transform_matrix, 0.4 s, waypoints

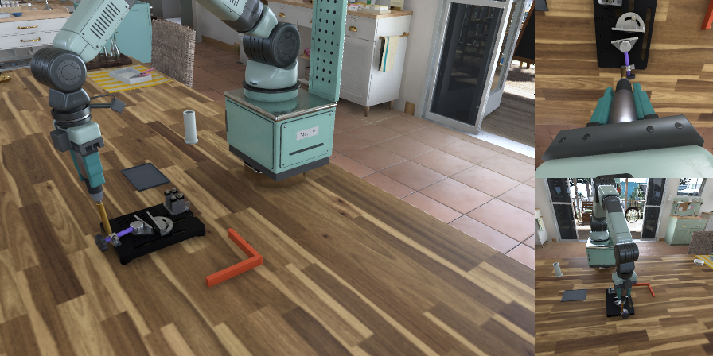R 540 85 190, -7 1 -100, -22 98 2, 34. Camera 706 935 613, -51 -71 -47, -81 58 1
matrix: -0.973 -0.218 -0.070 0.540 -0.219 0.976 0.010 0.085 0.067 0.025 -0.997 0.190; gripper: 0.034

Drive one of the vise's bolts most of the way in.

matrix: -0.976 -0.220 -0.002 0.527 -0.220 0.976 0.002 0.086 0.002 0.003 -1.000 0.188; gripper: 0.000
